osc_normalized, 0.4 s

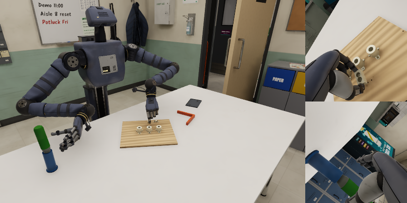R 399 -453 129, -3 -99 -10, 99 -1 -15, 96, tips 15 -12 123, 21 105 124, 4 106 126, -12 107 122, -29 104 102. L 447 57 56, 2 2 -100, -75 66 0, 15, tips 15 -26 124, 15 -69 125, 6 -44 64, -10 -42 57, -22 -42 52. Camera 1186 -616 624, -66 63 -41, 69 73 0

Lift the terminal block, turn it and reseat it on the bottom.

[0.000, 0.000, 0.000, 0.000, 0.000, 0.000, -1.00, 0.000, 0.000, 0.000, 0.000, 0.000, 0.000, 0.000, 0.000, 0.000, 0.000, 0.000, 0.000, 0.000, 0.000, 0.000, -0.014, -0.009, 0.024, 0.003, 0.012, -0.756, 0.97, 0.001, 0.033, 0.007, 0.000, -0.026, 0.003, 0.000, 0.000, 0.019, 0.000, 0.006, 0.013, 0.006, 0.007, 0.017]
